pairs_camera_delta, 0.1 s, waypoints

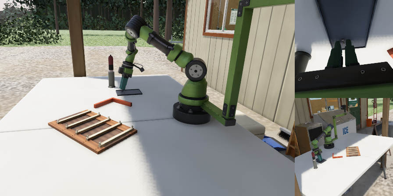R -149 -65 1239, -27 94 22, 33 30 -89, 12. Camera 382, 2 -94 -33

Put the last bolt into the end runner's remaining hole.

position x=+1 y=-1 z=+0 rotation rx=-6.5 ry=-6.7 rz=+15.7
